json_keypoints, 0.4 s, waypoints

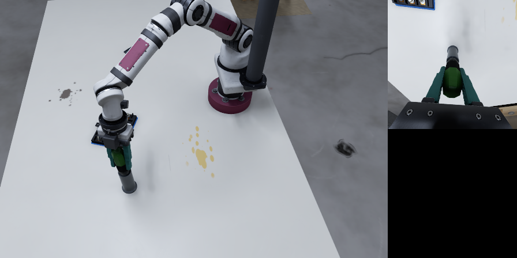R 403 340 904, 6 17 -98, -93 36 1, 34. Camera 275 837 1661, -10 -61 -78, -99 15 1
{"arm": {"points": [396.2, 318.8, 1021.6, 428.0, 329.8, 903.3, 377.9, 349.4, 903.9]}}

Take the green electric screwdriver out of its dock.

{"arm": {"points": [396.5, 318.5, 1064.4, 413.2, 335.5, 946.3, 394.6, 342.8, 946.5]}}
